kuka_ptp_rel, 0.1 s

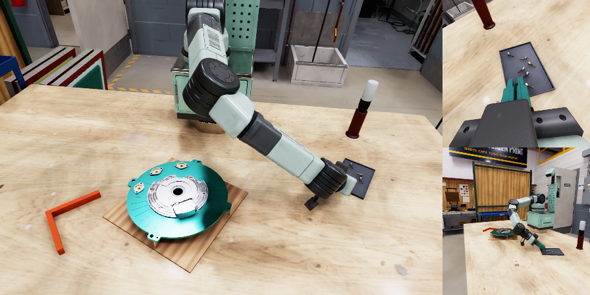R joints -5 97 61 74 -24 51 -102, 293 415 23, -65 49 -59, 60 80 0, 8. Camera 916 107 600, -78 -6 -62, -11 99 3

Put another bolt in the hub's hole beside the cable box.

PTP_REL {A1 0.66, A2 -1.76, A3 -0.37, A4 2.00, A5 0.05, A6 -0.93, A7 1.43}
GRIP(0.2)
